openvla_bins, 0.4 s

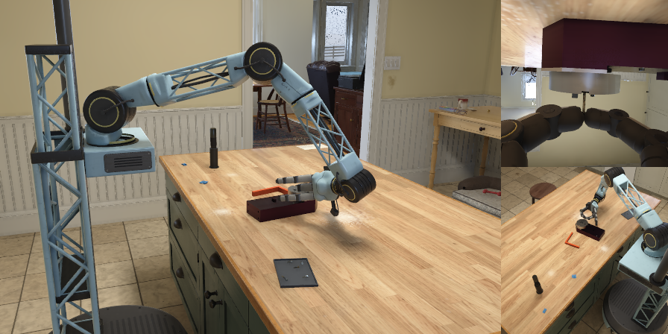R 203 65 1654, -43 3 90, -89 12 -43, 0, tips 0 -13 158, 30 112 167, 0 10 160, -30 113 166. Camera 1362, 0 -96 -26

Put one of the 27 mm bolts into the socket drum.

128 129 130 128 128 128 0 128 128 128 128 128 128 128 128 128 128 128 128
